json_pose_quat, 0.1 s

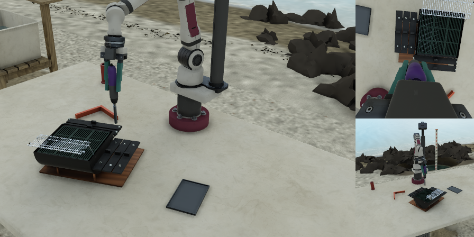R 359 -55 267, 23 11 -97, 43 -90 -1, 29. Camera 1178 902 839, -68 -55 -49, -64 77 1
{"arm": {"position": [0.359, -0.055, 0.267], "rotation": [0.031, -0.968, -0.218, -0.125], "gripper": 0.029}}

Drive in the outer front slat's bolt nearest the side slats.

{"arm": {"position": [0.362, -0.050, 0.280], "rotation": [0.030, -0.967, -0.218, -0.129], "gripper": 0.000}}
